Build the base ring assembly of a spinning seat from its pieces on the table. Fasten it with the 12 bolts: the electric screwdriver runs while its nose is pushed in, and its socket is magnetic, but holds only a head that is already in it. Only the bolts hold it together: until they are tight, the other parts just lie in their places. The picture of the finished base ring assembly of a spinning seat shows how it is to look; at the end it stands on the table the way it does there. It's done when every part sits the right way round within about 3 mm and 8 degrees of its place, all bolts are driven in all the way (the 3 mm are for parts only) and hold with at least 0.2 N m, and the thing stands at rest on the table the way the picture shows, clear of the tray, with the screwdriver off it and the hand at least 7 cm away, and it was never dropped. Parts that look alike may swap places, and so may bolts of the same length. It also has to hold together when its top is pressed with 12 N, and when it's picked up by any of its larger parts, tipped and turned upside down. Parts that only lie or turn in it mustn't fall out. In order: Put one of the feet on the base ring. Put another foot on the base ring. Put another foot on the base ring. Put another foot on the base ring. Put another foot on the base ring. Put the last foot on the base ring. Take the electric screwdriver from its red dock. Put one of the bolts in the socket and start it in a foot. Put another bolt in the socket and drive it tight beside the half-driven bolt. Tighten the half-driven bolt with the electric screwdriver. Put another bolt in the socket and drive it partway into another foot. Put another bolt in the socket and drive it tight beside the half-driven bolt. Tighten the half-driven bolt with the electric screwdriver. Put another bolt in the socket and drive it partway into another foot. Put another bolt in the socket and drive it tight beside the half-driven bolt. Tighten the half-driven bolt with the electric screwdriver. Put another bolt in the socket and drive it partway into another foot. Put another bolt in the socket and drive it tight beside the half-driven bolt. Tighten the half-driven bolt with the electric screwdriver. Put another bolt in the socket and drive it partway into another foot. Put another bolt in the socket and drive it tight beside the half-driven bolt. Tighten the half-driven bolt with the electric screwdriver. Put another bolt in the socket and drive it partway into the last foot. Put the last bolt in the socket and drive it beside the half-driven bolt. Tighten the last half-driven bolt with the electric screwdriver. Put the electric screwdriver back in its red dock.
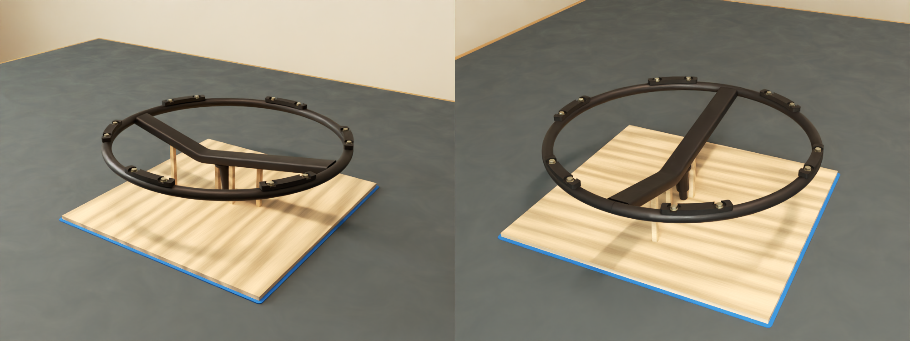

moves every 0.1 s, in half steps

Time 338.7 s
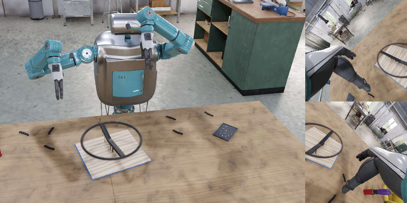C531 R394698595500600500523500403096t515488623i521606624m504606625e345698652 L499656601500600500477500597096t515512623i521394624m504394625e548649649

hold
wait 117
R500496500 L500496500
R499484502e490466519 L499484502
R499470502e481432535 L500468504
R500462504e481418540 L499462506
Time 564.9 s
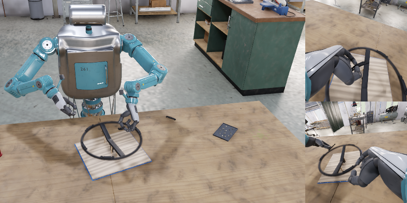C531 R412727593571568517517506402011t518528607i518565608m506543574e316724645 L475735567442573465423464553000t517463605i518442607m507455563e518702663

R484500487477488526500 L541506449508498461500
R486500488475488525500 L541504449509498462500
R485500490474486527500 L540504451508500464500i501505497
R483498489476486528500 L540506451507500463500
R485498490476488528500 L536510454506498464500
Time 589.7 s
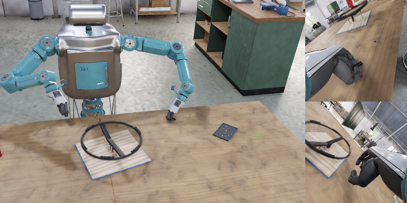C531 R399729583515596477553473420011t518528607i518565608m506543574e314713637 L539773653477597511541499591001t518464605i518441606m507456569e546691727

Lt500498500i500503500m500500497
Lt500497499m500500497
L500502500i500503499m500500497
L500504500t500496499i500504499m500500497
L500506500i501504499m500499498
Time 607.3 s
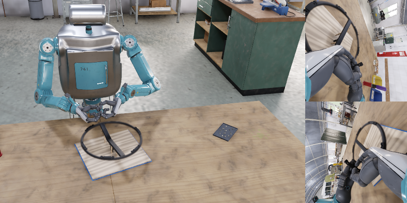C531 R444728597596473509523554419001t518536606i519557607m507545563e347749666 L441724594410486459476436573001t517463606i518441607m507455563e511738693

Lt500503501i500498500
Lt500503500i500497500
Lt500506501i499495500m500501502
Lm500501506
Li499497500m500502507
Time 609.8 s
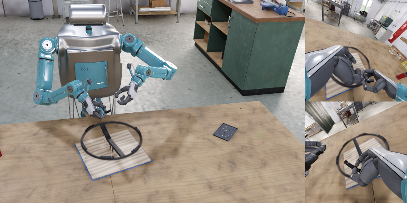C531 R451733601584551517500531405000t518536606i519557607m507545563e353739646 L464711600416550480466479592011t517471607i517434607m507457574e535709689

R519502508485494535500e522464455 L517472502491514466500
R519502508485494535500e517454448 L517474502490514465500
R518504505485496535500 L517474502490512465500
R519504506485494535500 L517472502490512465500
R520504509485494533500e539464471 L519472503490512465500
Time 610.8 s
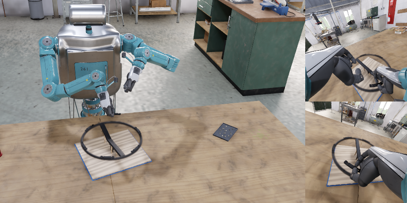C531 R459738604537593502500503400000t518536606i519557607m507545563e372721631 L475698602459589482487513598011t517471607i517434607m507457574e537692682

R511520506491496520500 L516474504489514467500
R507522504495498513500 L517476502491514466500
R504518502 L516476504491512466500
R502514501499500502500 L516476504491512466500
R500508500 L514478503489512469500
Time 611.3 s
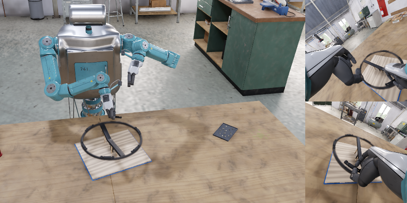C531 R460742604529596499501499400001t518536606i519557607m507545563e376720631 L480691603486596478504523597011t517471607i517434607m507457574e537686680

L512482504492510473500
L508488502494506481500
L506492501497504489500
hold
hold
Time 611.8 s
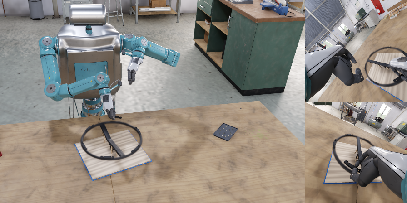C531 R460743604529596499501499400001t518536606i519557607m507545563e376720631 L482689603497597474512526596011t517471607i517434607m507457574e537683680

hold
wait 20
Rt500505498
hold
hold
hold
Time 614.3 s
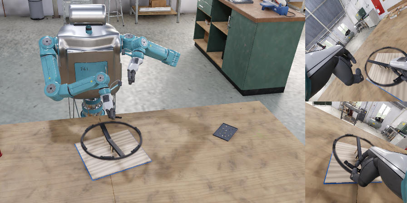C531 R460743604529596499501499400001t517535606i519557607m507545563e376720631 L482689603497597474512526596011t517471607i517434607m507457574e537683680

hold
hold
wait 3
Rt501506497
hold
hold
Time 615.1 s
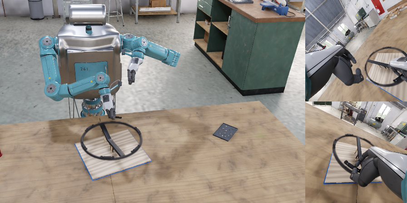C531 R460743604529596499501499400001t518535606i519557607m507545563e376720631 L482689603497597474512526596011t517471607i517434607m507457574e537683680

hold
Rt500506497
hold
hold
hold
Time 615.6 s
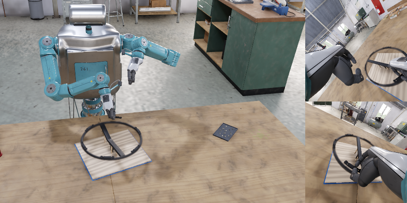C531 R460743604529596499501499400001t517535606i519557607m507545563e376720631 L482689603497597474512526596011t517471607i517434607m507457574e537683680

R500504500
R500508500500498500500
R500510500
R500512500
R500512500500498500500i501495498
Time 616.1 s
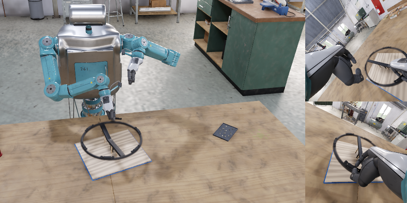C531 R460745605529596500502499400001t517535606i519557607m507545563e376721632 L482689603497597474512526596011t517471607i517434607m507457574e537683680

R500512500
R498512499
R498510499
R500508500
R501508498
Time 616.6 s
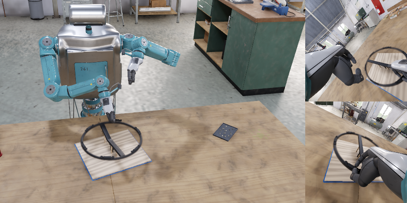C531 R460748604529596500502499400000t517535606i519557607m507545563e375722632 L482689603497597474512526596011t517471607i517434607m507457574e537683680

R500506500
R500504500
R498504499
hold
R500502500t501506497
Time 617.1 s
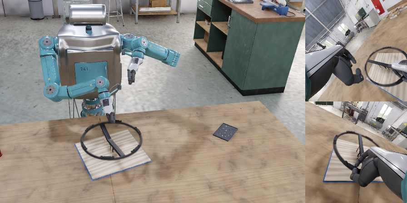C531 R460748604529596500502499400000t517535606i519557607m507545563e374723633 L482689603497597474512526596011t517471607i517434607m507457574e537683680

R500504500
hold
R500500500
hold
hold
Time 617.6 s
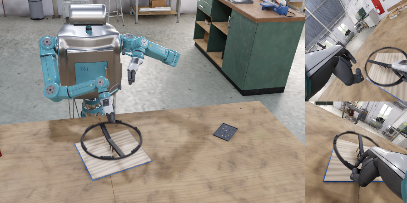C531 R460749604529596500502499400000t517535606i519557607m507545563e374723633 L482689603497597474512526596011t517471607i517434607m507457574e537683680

hold
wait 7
Rt500503499i500498499
Rt499500500i500499500
Rt500499500i500501500
Rt500498500i500502500
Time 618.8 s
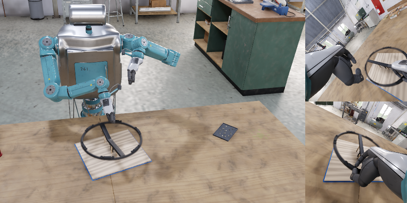C531 R460749604529596500502499400001t517535607i519557607m507545563e374723633 L482689603497597474512526596011t517471607i517434607m507457574e537683680

Rt501497500i500503500
Rt500493501i499508500m500499504
Rt500491500i499511500m500500506
Rm500500506
Ri499505500m500500506
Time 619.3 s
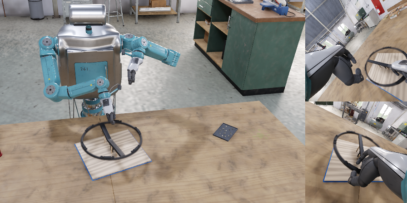C531 R460749604529596500502499400016t517525607i518569607m507545569e374723633 L482689603497597474512526596011t517471607i517434607m507457574e537683680

Rm500499505
R500496500m500499504
R500492500
R496480500
R488462501
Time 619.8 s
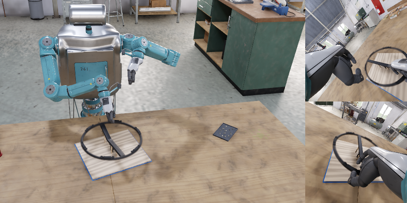C531 R460745604529596500502499400017t517525607i517570607m507543574e375722632 L482689603497597474512526596011t517471607i517434607m507457574e537683680

R482456499
R478464499
R482478499
R491490500
hold
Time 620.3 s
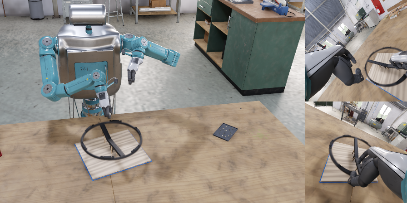C531 R456739604529596500502499400017t517525607i517570607m507543574e372720630 L482689603497597474512526596011t517471607i517434607m507457574e537683680

hold
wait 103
Rt508504502i501501500m499501502
Rt532520502i502505499m499505513
Rt546538493i504508498m498518526
Rt540553479i503509498m499534531
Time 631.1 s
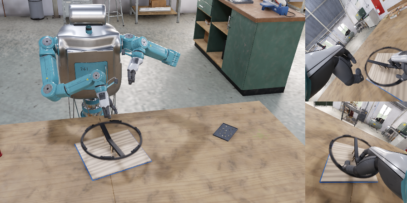C531 R456739604529596500502499400000t557550607i520576606m505554594e372720630 L482689603497597474512526596011t517471607i517434607m507457574e537683680

Rt516553470i503506499m499529521
Rt501536477i503503499m500519510
Rt498517487m500512504
Rt496507495
Rt497502500
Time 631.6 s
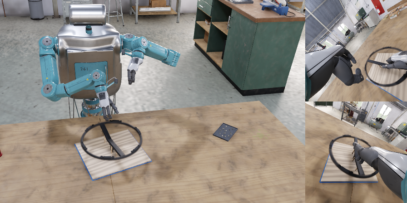C531 R456739604529596500502499400000t566595579i523580605m504584611e372720630 L482689603497597474512526596011t517471607i517434607m507457574e537683680

Rt497501501
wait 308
R500500500500498500500
R501500498500496500500
R505500496500494496500
R506498494498490492500
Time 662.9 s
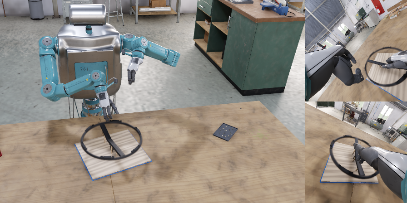C531 R456739604530595501505499400000t564595580i523580605m504584611e372720630 L482689603497597474512526596011t517471607i517434607m507457574e537683680

R508498493497484489500
R510494490496480486500
R510490485494478481500
R509484484491474479500
R509480484488472475500
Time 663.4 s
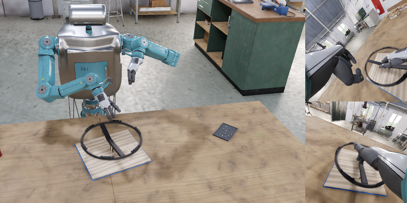C531 R459736601543590503523492403000t564595580i523580605m504584611e364722630 L482689603497597474512526596011t517471607i517434607m507457574e537683680

R505472482483472473500
R499462481480472469500e450514509
R493454483475470466500
R486446483469472465500
R477436483465476463500e441510513
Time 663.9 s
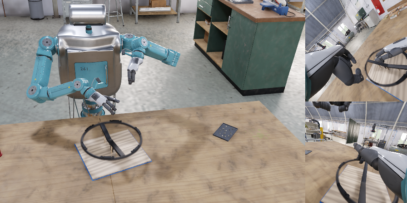C531 R459725596566575500542464417000t564595580i523580605m504584611e350724631 L482689603497597474512526596011t517471607i517434607m507457574e537683680

R467426485460478460500
R455418487456480460500e438508519
R446410491451484460500
R436408497448490458500
R426406503446494457500
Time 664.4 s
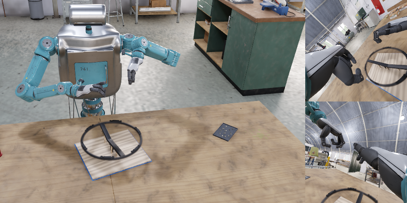C531 R447701593589544487532421448000t564595580i523580605m504584611e334725635 L482689603497597474512526596011t517471607i517434607m507457574e537683680

R416406509446498457500
R409406517445500459500e445494525
R404410521447504460500e446488523
R402414526448508461500e449484523
R403422532450510462500e452484522
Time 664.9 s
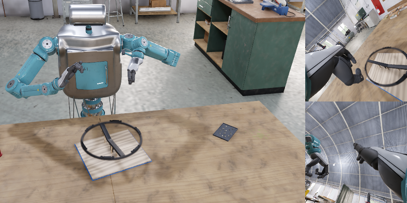C531 R423676597597499474497400494000t564595580i523580605m504584611e318723642 L482689603497597474512526596011t517471607i517434607m507457574e537683680

R405430537452510463500e457484520
R408438539456512465500e462484520
R415444540461512467500e467484519
R423452538466510470500e471484516
R431462535470508472500e475484513
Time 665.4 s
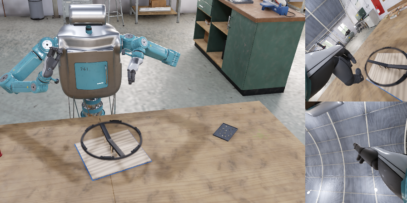C531 R399658607587459472469411533000t564595580i523580605m504584611e308718647 L482689603497597474512526596011t517471607i517434607m507457574e537683680

R440470531475508475500
R451476528479508480500e484490509
R461482522484506484500
R474486515488504489500
R484492509493502492500e496494503
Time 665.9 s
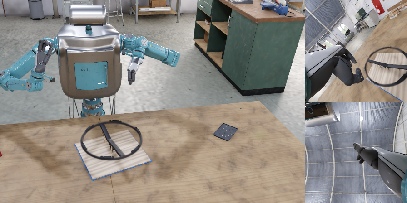C531 R386651613577441476458424550000t564595580i523580605m504584611e303715650 L482689603497597474512526596011t517471607i517434607m507457574e537684680

hold
hold
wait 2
R500500500
hold
hold
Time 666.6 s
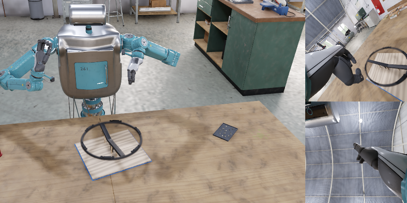C531 R385651614576439476456426551000t564595580i523580605m504584611e303715650 L482689603497597474512526596011t517471607i517434607m507457574e537683680

R497502496503500499500
R488506484510496494500
R473514462523492487500
R454528439537488477500e502518513
R436546417549488468500
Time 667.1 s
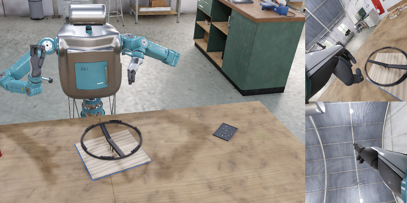C531 R377655604570436468444423532000t564595580i523580605m504584611e303717652 L482689603497597474512526596011t517471607i517434607m507457574e537683680

R417570401560488457500e506530523
R400596391564492448500e505532528
R385628392568498441500e507534533
R374656405568506437500e507536538
R369676427565512435500e508534541
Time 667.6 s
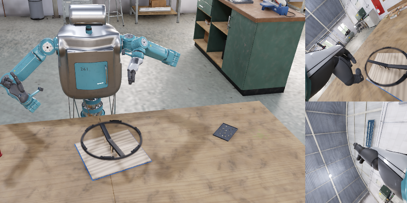C531 R347687576539438432412454491000t564595580i523580605m504584611e304725660 L482689603497597474512526596011t517471607i517434607m507457574e537683680

R374686452560520439500e508530541
R385680481552524446500e506524540
R401662503544526456500e504522534
R422632514535524464500e504516527
R446594516525518475500
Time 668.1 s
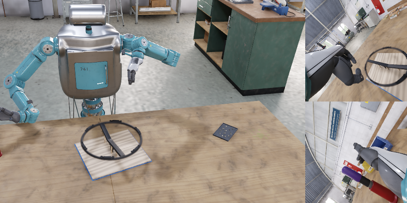C531 R320729572502462408400496499000t564595580i523580605m504584611e305731669 L482689603497597474512526596011t517471607i517434607m507457574e537683680

R471550512514512487500
R488518505
hold
hold
R502500501
hold
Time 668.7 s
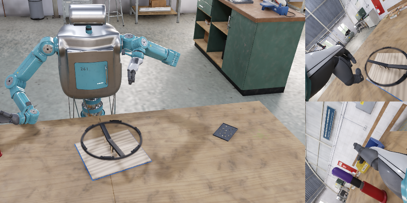C531 R317733573497465406400500503000t564595580i523580605m504584611e306732671 L482689603497597474512526596011t517471607i517434607m507457574e537683680

hold
L504502500500498500500
L513506500500494500500
L532512499502490501500t500496500i500505500
L556520498503482504500
L574526497503474504500t500498500i500501500
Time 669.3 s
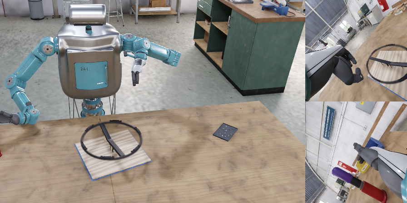C531 R317733573497465406400500503000t564595580i523580605m504584611e306732671 L489692603498597475504525597006t517469606i518438608m507457574e539684683

L589532496503470504500t501492497i501506497m500500499
L597538498504466505500t502485492i503513492m500500497
L601538502505464503500t503481489i504517490
L601538507504464502500t502488494i502511495m500500497
L599538510503466504500t499508504i498493505m500500502
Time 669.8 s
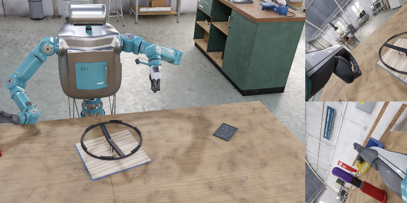C531 R317733573498465406400500503000t564595580i523580605m504584611e306732671 L515701603501598478473521594000t519458602i520446603m507457571e543687695

L599540510503466504500t499509504
L598540508505464503500e509498530
L597540509505464503500m499500502
L597538514503464504500
L599540519503464504500m500500501
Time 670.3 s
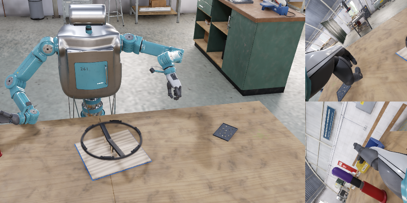C531 R317733573498465406400500503000t564595580i523580605m504584611e306732671 L541712607504598482444517581004t518467606i518440608m506457574e546688704

L600540522505462503500
L599542524505462503500
L594544528503462504500
L590546531503462504500
L588544531505462503500
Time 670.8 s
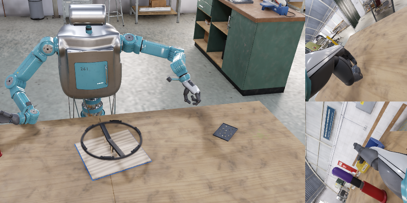C531 R317733573498465406400500503000t564595580i523580605m504584611e306732671 L567723614505599487419511557004t518467606i518439608m506457574e546689707

L585542532505462503500
L582540533503462504500e498502495
L581542535504462505500
L581542535505462503500
L580542537505462503500
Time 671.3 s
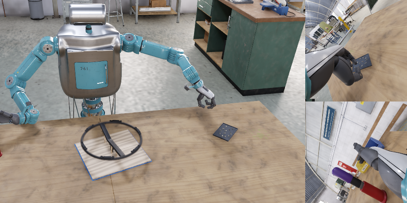C531 R317733573498465406400500503000t564595580i523580605m504584611e306732671 L589735624504600494404505526004t518467606i518439608m506457574e545691705

L577540539504462502500
L572538539504462502500
L569538537504462505500
L564538533504464505500
L557534529504468502500
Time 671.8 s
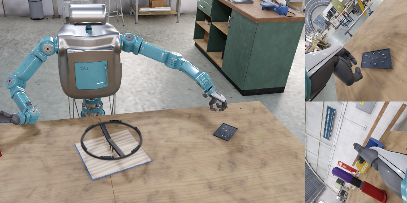C531 R317733573497465406400500503000t564595580i523580605m504584611e306732671 L608745634501600498400500491004t518467606i518439608m506457574e542694694

L544528524503474499500
L530518516503482499500
L518508510503490499500
Le494496485
hold
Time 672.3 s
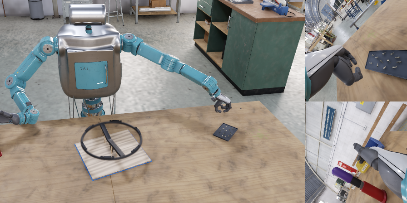C531 R317733573497465406400500503000t564595580i523580605m504584611e306732671 L615750639500600500403500477004t518467606i518439608m506457574e536693682

hold
hold
hold
L500502500
hold
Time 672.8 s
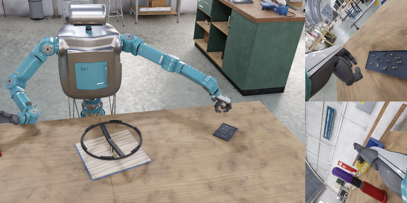C531 R317733573497465406400500503000t564595580i523580605m504584611e306732671 L615750639500600500403500477004t518467606i518439608m506457574e537693682

hold
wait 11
R500498496
R500494484
R500490470
R501484453e513496468
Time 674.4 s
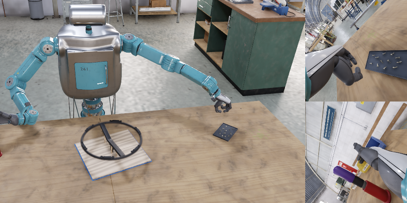C531 R317731569497465406400500503000t564595580i523580605m504584611e307732669 L615750639500600500403500477004t518467606i518439608m506457574e537693682

R499482443
R498482440
R497482442
R498478444 L500500500
R499478447
